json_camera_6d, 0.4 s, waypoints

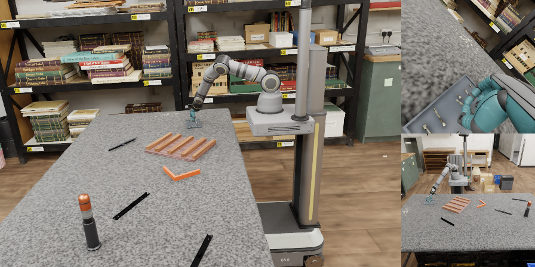R -53 -76 2199, -5 94 33, -25 -34 91, 0, tips 14 33 90, 16 44 92, 6 37 58. Base. Camera 743, -6 -93 -36
{"arm": {"position": [-0.053, -0.076, 2.199], "rotation": [-0.967, 0.043, -0.252, -0.252, -0.335, 0.908], "gripper": 0.000, "thumb": [0.014, 0.033, 0.090], "index": [0.016, 0.044, 0.092], "middle": [0.006, 0.037, 0.058]}, "base": [0.000, 0.000, 0.000]}

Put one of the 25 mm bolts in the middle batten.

{"arm": {"position": [-0.055, -0.106, 2.152], "rotation": [-0.935, 0.194, -0.296, -0.345, -0.318, 0.883], "gripper": 0.000, "thumb": [0.015, 0.035, 0.089], "index": [0.016, 0.042, 0.091], "middle": [0.006, 0.037, 0.058]}, "base": [0.000, 0.000, 0.000]}
